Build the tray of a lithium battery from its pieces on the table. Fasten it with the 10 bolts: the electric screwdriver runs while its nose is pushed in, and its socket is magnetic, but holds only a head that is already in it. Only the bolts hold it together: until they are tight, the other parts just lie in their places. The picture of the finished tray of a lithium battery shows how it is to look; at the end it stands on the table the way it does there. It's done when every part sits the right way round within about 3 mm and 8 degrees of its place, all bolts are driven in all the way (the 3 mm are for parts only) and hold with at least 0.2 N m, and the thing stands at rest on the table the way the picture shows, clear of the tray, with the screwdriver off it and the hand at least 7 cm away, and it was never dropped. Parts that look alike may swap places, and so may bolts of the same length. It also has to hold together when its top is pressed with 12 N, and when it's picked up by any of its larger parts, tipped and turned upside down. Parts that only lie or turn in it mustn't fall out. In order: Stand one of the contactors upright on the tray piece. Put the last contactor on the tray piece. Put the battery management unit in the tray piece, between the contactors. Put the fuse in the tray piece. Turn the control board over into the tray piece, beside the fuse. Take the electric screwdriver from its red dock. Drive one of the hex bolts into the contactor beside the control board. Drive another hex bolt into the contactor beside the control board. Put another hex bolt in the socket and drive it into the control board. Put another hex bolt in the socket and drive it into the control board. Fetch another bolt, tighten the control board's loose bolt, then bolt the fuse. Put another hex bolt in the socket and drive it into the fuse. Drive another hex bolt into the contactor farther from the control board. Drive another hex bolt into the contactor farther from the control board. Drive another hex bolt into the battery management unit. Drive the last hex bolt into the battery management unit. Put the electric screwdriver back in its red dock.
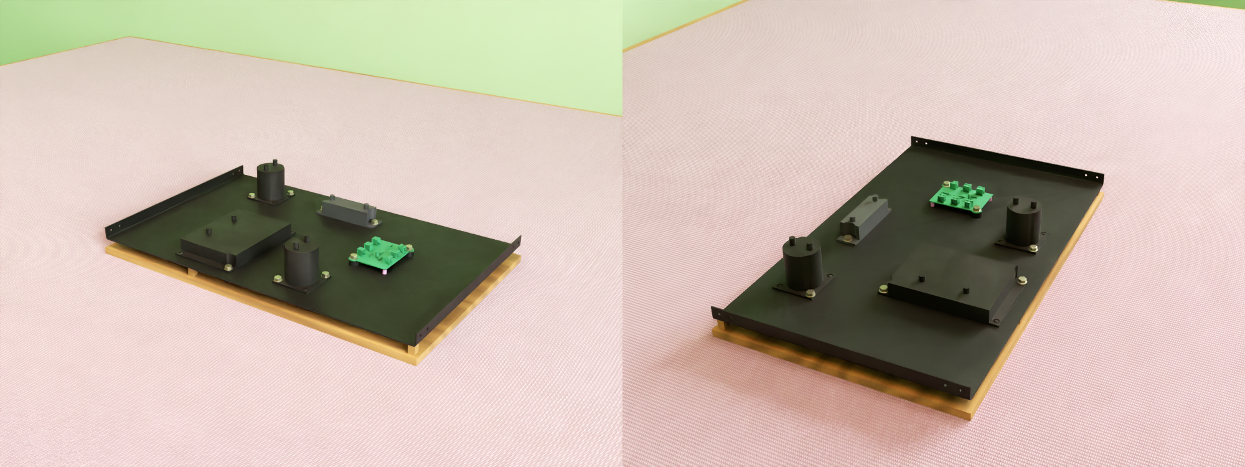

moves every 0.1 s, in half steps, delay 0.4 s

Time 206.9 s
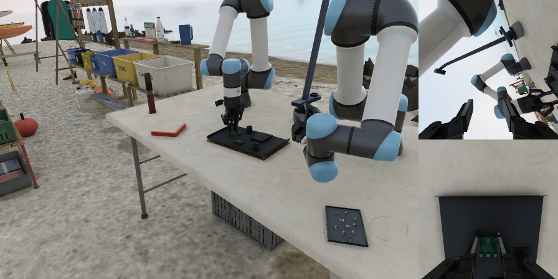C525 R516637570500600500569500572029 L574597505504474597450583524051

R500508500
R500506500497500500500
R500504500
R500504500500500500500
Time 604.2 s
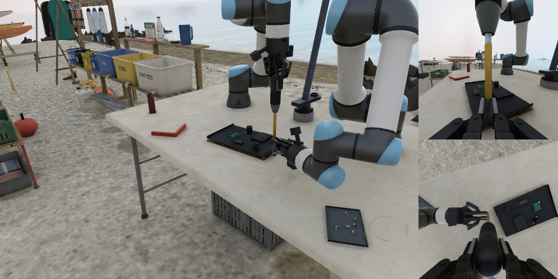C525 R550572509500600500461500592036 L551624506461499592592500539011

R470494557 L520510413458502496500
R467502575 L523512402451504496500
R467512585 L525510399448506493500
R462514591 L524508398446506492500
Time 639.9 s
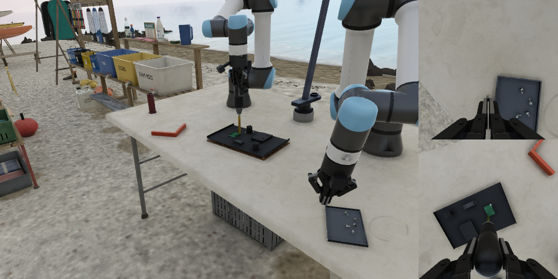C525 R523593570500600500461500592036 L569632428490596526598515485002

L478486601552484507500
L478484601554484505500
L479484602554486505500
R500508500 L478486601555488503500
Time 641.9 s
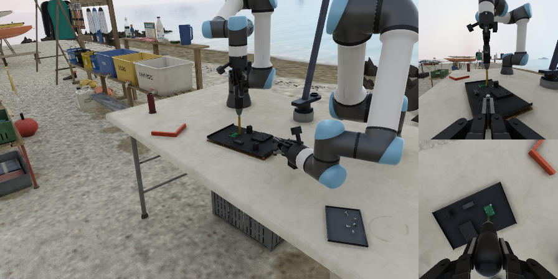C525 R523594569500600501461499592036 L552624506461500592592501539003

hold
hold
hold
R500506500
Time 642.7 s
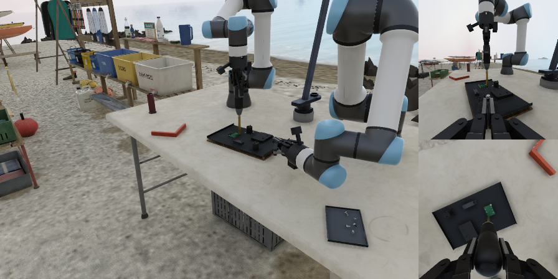C525 R523594569500600501461499592036 L552624506461500592592501539003

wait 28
R500504500
R500500500
R500492500
R499482502
R493474500
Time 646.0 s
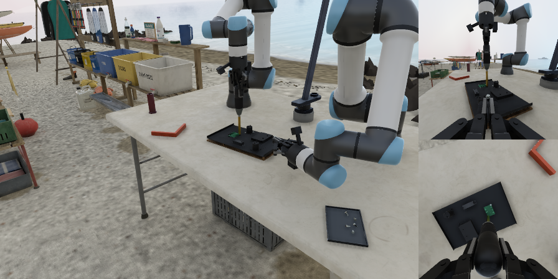C525 R523594569500600501461499592036 L552624506461500592592501539003

R481470496
R466478492
R453486490
R450494490
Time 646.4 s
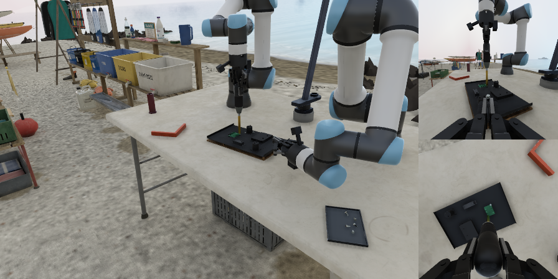C525 R523592570500600500461500592036 L552624506461500592592501539003

R463502493
R479508494
R491512498
R500508500
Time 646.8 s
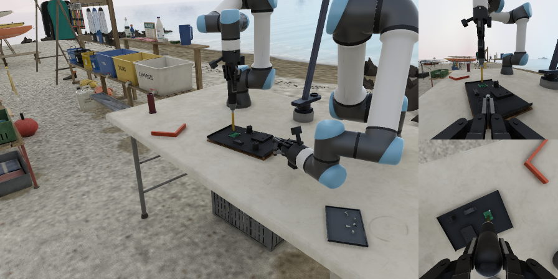C525 R515588568500600500461500592036 L552624506461500592592501539003

hold
R500498500
hold
hold
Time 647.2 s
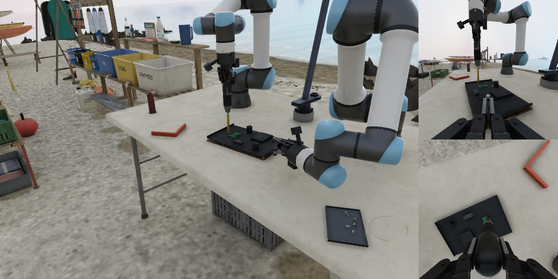C525 R511590567500600500461500592036 L552624506461500592592501539003

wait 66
R502500501
R502502501
R502504501
R499506502
R499506502
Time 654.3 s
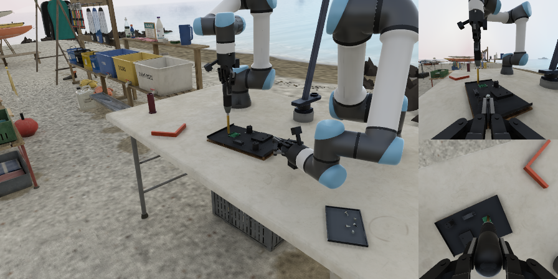C525 R511590567500600500461500592036 L552624506461500592592501539003

R500508500
R503508500
R502506501
R500508500
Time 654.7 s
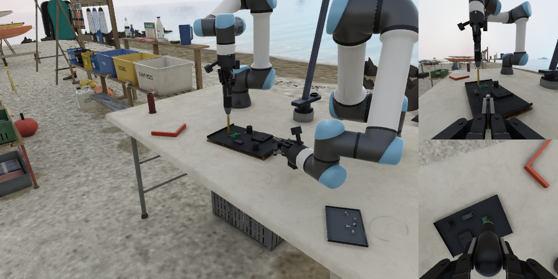C525 R511592567500600500461500592036 L552624506461500592592501539003

R500508500
R502508501
hold
R500506500
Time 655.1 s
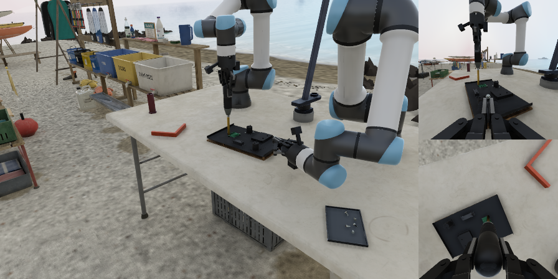C525 R511593567500600500461500592036 L552624506461500592592501539003

hold
hold
hold
hold
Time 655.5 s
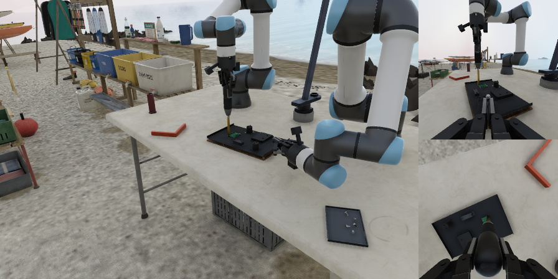C525 R511594567500600500461500592036 L552624506461500592592501539003

R502506501
hold
R500506500
R500506500
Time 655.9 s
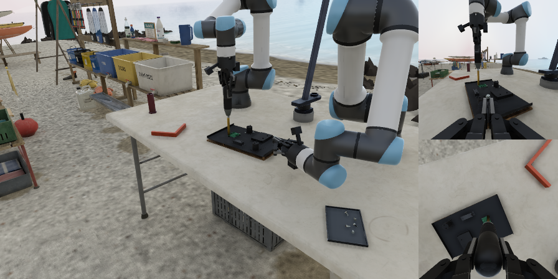C525 R511594567500600500461500592036 L552624506461500592592501539003

hold
R502506501
hold
hold
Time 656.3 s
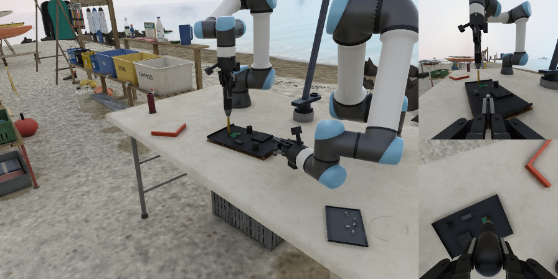C525 R511594567500600500461500592036 L552624506461500592592501539003

hold
hold
R500506500
hold
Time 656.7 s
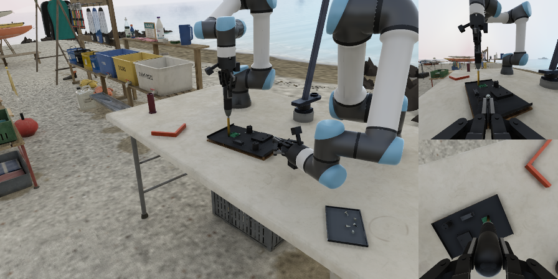C525 R511594567500600500461500592036 L552624506461500592592501539003

hold
hold
hold
hold
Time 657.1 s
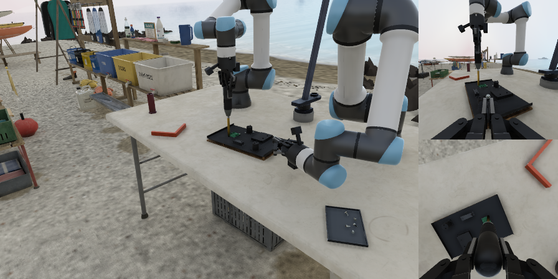C525 R511594567500600500461500592036 L552624506461500592592501539003

hold
hold
hold
hold
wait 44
